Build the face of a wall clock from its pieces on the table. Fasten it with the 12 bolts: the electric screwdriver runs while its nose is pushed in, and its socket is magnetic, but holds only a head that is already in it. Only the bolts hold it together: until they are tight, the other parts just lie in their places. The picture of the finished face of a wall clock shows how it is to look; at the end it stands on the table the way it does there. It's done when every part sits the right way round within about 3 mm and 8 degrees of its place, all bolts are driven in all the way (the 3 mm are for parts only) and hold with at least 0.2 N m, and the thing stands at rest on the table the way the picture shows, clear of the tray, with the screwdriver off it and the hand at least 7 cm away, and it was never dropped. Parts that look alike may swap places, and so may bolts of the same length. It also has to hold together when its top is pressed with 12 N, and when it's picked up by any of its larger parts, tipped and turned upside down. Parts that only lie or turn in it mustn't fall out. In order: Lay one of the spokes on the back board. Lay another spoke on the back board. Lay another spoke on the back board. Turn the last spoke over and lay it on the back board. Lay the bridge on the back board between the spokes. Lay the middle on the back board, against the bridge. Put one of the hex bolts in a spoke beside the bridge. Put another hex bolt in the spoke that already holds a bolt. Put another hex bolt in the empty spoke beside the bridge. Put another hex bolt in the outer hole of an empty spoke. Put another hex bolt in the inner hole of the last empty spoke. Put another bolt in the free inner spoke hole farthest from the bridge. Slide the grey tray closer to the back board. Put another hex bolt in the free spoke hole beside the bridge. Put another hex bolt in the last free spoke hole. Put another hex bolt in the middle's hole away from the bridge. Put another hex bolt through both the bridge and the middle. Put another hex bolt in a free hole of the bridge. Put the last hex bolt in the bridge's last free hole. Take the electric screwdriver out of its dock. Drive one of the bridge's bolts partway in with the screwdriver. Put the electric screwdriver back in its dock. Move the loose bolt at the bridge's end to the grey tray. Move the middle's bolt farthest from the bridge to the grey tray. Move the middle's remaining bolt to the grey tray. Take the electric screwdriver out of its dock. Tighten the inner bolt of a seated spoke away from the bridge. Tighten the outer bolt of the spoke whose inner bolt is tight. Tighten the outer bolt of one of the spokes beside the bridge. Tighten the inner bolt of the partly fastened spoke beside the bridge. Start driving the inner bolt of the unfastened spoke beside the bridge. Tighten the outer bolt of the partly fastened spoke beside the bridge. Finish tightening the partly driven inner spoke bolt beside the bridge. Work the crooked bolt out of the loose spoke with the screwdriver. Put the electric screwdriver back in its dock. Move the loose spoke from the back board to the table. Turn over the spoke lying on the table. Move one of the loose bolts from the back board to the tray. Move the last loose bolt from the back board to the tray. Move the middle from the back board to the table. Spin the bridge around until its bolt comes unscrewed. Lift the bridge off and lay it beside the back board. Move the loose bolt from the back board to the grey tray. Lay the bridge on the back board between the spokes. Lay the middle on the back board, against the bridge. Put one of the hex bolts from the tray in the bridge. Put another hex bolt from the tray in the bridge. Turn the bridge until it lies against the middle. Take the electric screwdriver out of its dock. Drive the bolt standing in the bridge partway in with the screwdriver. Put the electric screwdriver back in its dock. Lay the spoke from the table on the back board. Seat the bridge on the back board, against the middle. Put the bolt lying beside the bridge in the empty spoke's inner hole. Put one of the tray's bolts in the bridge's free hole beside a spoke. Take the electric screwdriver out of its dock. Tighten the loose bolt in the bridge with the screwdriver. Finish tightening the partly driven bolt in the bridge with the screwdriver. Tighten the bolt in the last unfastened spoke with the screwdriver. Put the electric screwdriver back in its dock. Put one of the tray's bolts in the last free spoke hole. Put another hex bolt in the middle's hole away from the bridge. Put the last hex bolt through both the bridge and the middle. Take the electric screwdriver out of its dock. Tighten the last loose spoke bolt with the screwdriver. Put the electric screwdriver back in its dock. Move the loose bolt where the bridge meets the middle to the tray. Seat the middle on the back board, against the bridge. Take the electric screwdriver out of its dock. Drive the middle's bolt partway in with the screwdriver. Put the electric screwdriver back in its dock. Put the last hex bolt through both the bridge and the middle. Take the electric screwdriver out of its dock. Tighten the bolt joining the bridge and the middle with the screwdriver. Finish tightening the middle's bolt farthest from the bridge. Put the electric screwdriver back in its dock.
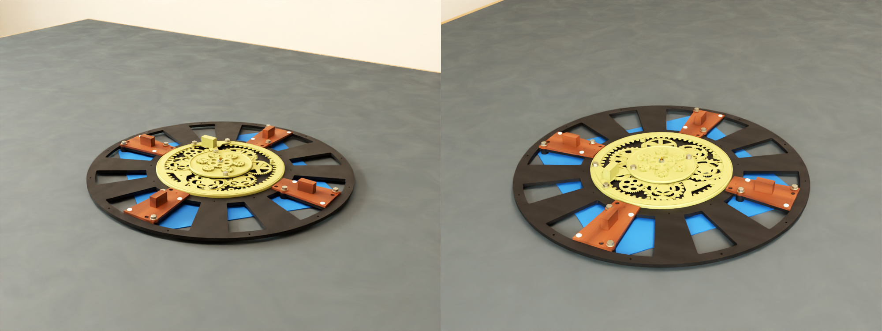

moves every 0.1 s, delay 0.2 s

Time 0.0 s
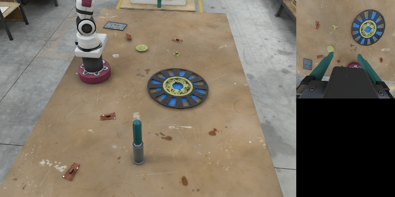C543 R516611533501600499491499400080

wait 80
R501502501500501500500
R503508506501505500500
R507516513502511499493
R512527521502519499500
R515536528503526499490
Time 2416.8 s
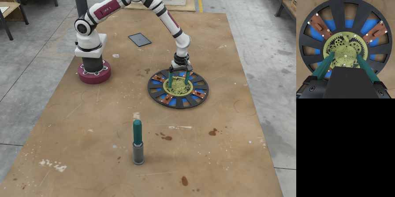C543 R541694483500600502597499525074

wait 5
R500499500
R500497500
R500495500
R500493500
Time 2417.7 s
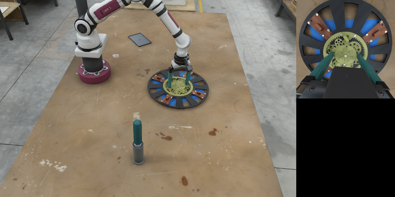C543 R541694483500600502597499525080

R500491500
R500490500
R500489500
R500489500
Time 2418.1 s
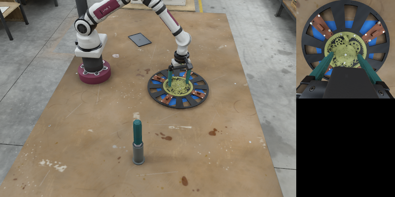C543 R541692483500600502597499525080

R500489500
R500491500
R500495500
R500497500
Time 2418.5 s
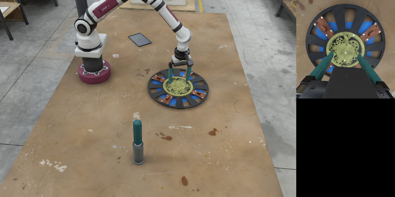C543 R541687483500600502597499524080

hold
hold
hold
hold
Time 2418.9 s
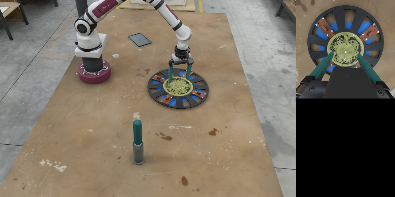C543 R541685483500600502597499525080

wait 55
R499499498500502500500
R495496494499506500500
R490493486498514500500
R483489476497523500500
R478486469497531499500
R477485465497534499500
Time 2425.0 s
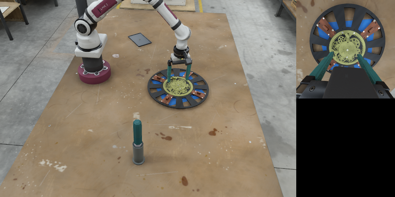C543 R540684481500600501598499519080

R476484464496536499497
R476483464496536498500
R477482463496536498500
R477482463496536498497
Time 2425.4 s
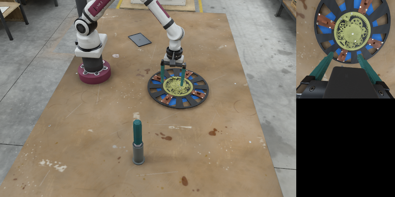C543 R530678466502600496595497468079

R477482463496536497500
R478483464496536496500
R479483464496536496497
R481482464496536496500
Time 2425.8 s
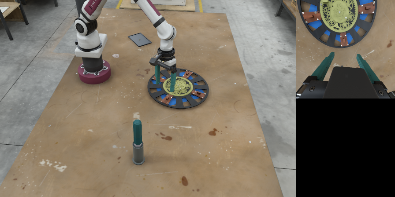C543 R521670450503599490566490425074

R482482463496536495500
R482482463496535494500
R482482462496535494500
R482483462496536494500
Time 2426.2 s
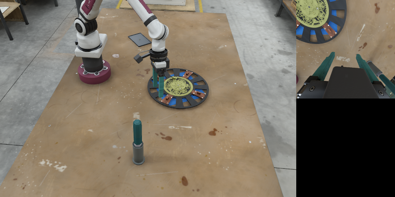C543 R513663434504599484519483403071

R483483461496536493497
R484483461496535492509
R485482461496535491500
R485481462496535491500
